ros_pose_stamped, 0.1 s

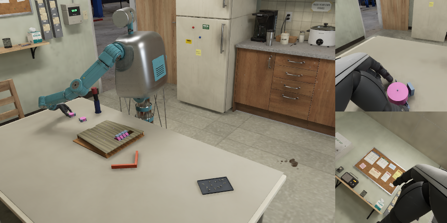R 537 -330 256, 88 0 -48, 48 0 88, 72, tips 15 -13 123, 15 105 124, 6 44 74. L 413 347 18, -50 -33 -80, -56 83 0, 37, tips 15 -11 124, 15 -82 126, 7 -44 74. Base. Camera -1028 1735 899, 39 -82 -43, -91 -42 -3
right_pose: {position: {x: 0.5374, y: -0.3298, z: 0.2564}, orientation: {x: 0.609, y: 0.607, z: 0.363, w: 0.359}}
right_gripper: {position: 0.0722}
right_thumb: {thumb_x: 0.0147, thumb_y: -0.0127, thumb_z: 0.1226}
right_index: {index_x: 0.0152, index_y: 0.1054, index_z: 0.1237}
right_middle: {middle_x: 0.0062, middle_y: 0.0437, middle_z: 0.0743}
left_pose: {position: {x: 0.4133, y: 0.3473, z: 0.0180}, orientation: {x: 0.275, y: -0.908, z: 0.092, w: 0.303}}
left_gripper: {position: 0.0369}
left_thumb: {thumb_x: 0.0153, thumb_y: -0.0109, thumb_z: 0.1244}
left_index: {index_x: 0.0151, index_y: -0.0819, index_z: 0.1256}
left_middle: {middle_x: 0.0066, middle_y: -0.0438, middle_z: 0.0739}
base: {forward: 0.0000, left: 0.0000, turn_left: 0.000}

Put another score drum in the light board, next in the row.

right_gripper: {position: 0.0723}
right_thumb: {thumb_x: 0.0147, thumb_y: -0.0130, thumb_z: 0.1226}
right_index: {index_x: 0.0156, index_y: 0.1056, index_z: 0.1242}
right_middle: {middle_x: 0.0066, middle_y: 0.0435, middle_z: 0.0738}
left_pose: {position: {x: 0.4185, y: 0.3509, z: 0.0388}, orientation: {x: 0.275, y: -0.908, z: 0.093, w: 0.303}}
left_gripper: {position: 0.0298}
left_thumb: {thumb_x: 0.0153, thumb_y: -0.0179, thumb_z: 0.1244}
left_index: {index_x: 0.0151, index_y: -0.0749, index_z: 0.1256}
left_middle: {middle_x: 0.0066, middle_y: -0.0439, middle_z: 0.0734}
